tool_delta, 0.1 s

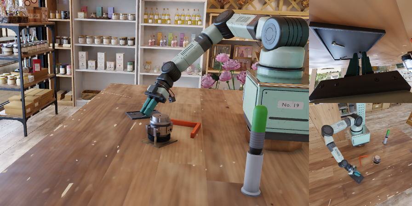R -25 406 1371, -49 72 -49, 71 -1 -71, 12. Camera 430, 1 26 97, 100 -3 0

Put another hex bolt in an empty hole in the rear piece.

R502501502500500500500
